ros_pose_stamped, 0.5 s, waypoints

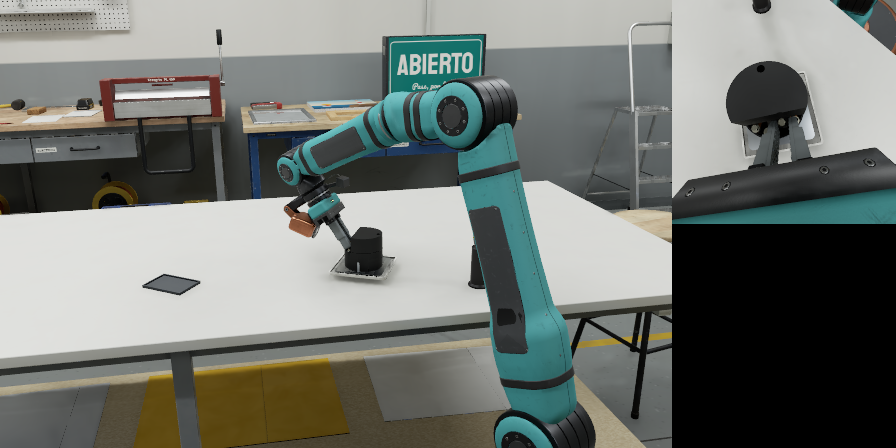R 606 260 80, -29 -48 -83, -89 45 6, 15. Camera -814 509 607, 94 -15 -32, -16 -99 -2
pose: {position: {x: 0.6062, y: 0.2596, z: 0.0797}, orientation: {x: 0.510, y: -0.809, z: 0.131, w: 0.262}}
gripper: {position: 0.0147}

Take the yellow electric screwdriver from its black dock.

pose: {position: {x: 0.6116, y: 0.2703, z: 0.0987}, orientation: {x: 0.511, y: -0.810, z: 0.129, w: 0.259}}
gripper: {position: 0.0197}
